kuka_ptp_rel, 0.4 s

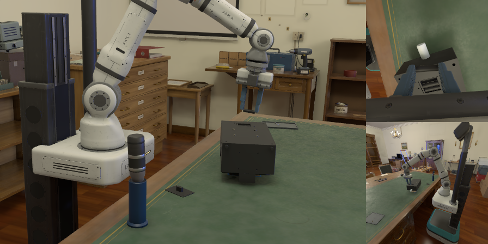R joints -22 20 102 1 63 -69, 504 189 166, -10 -1 -99, 99 2 -10, 38. Torso joints 380. Base. Camera 793 -1250 461, -33 91 -24, 94 35 3

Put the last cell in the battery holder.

PTP_REL {A1 3.84, A2 -2.37, A3 3.32, A4 -1.02, A5 -0.97, A6 -16.68}
GRIP(26.2)
